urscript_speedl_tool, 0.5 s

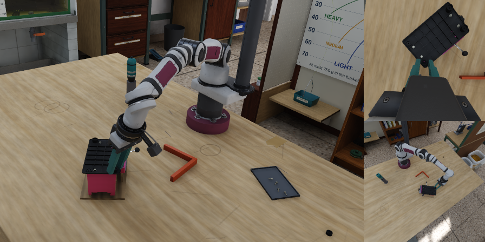R -122 587 769, -26 94 22, 64 0 77, 21. Camera 699, 5 49 87, 100 -9 0

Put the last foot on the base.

speedl(in_tool([-0.009, 0.014, -0.048, 0.05, 0.00, -0.12]), a=5)
rq_move(187)
